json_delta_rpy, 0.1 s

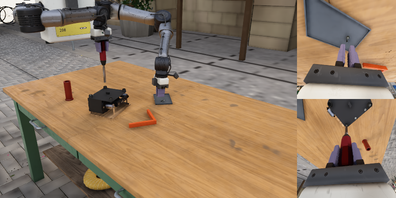R 379 35 1072, -1 0 -100, 4 -100 0, 30. L 535 291 809, -2 -5 -100, 97 -26 0, 11. Base. Camera 1633 -539 1363, -76 52 -39, 57 82 -2

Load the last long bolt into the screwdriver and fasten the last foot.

{"right": {"grip": 0.00}, "left": {"position": {"x": -1.1, "y": 0.1, "z": -8.0}, "grip": 0.22}}
